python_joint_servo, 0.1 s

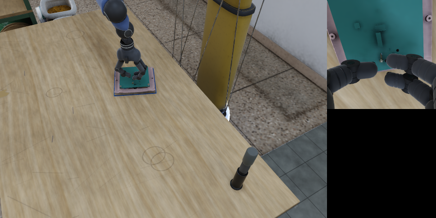R joints 74 6 -109 97 -71 -17 37, 563 156 840, -3 2 -100, -81 59 3, 11, tips 0 -17 159, 15 16 160, -15 16 160. Torso joints 892. Base. Camera 895 1081 1696, -32 -58 -75, -88 48 1
arm.servo_j([1.298, 0.097, -1.899, 1.695, -1.232, -0.290, 0.648])
arm.gripper.move(0.011)
arm.move_thumb(0.000, -0.017, 0.159)
arm.move_index(0.015, 0.016, 0.160)
arm.move_middle(-0.015, 0.016, 0.160)
torso.move(0.892)
base.move(0.000, 0.000, 0.000)

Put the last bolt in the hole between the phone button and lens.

arm.servo_j([1.273, 0.110, -1.873, 1.681, -1.235, -0.296, 0.774])
